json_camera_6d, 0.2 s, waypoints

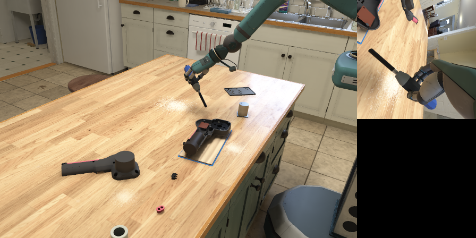R 68 -178 1395, -30 50 81, -88 18 -43, 26, tips 14 25 124, 24 66 125, 6 66 125. Base. Camera 653, 4 -88 -47
{"arm": {"position": [0.068, -0.178, 1.395], "rotation": [0.364, 0.847, -0.387, -0.883, 0.181, -0.434], "gripper": 0.026, "thumb": [0.014, 0.025, 0.124], "index": [0.024, 0.066, 0.125], "middle": [0.006, 0.066, 0.125]}, "base": [0.000, 0.000, 0.000]}

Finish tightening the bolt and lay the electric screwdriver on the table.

{"arm": {"position": [0.077, -0.179, 1.436], "rotation": [0.244, 0.790, -0.562, -0.955, 0.095, -0.282], "gripper": 0.011, "thumb": [0.017, 0.059, 0.111], "index": [0.022, 0.053, 0.121], "middle": [0.006, 0.050, 0.118]}, "base": [0.000, 0.000, 0.000]}
